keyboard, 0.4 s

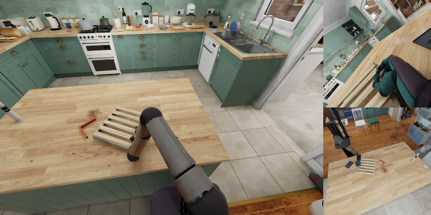R -161 755 568, -44 12 89, 89 -2 45, 0, tips 18 37 106, 19 53 108, 7 43 69, -10 41 62, -21 40 56. Base. Camera 808, 0 71 71, 100 0 0

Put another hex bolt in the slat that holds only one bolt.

> d1 f2
